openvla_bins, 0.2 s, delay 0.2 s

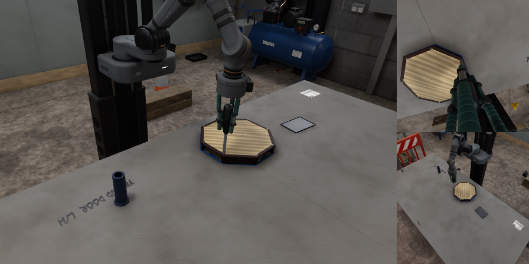R 103 -21 1099, -5 83 55, -40 49 -77, 35. Base. Camera 715, 4 -85 -52

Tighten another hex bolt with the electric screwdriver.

128 128 128 128 128 128 52 128 128 128
